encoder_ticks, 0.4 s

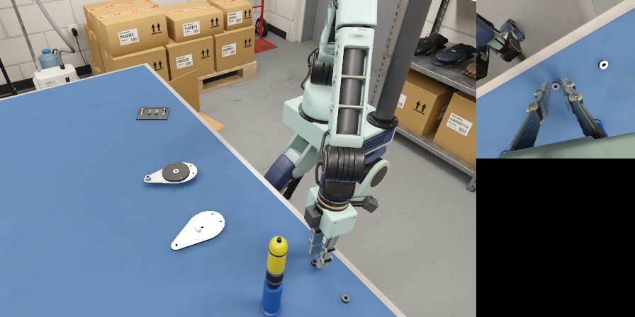R joints -45 32 4 113 -3 35 -115, 329 334 38, 0 0 -100, 24 97 0, 25. Torso joints 281. Camera 769 656 752, -42 -64 -64, -84 54 1
1532,2409,2088,3335,2012,2450,739,25,281

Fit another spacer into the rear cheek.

1533,2412,2088,3336,2012,2445,740,25,281
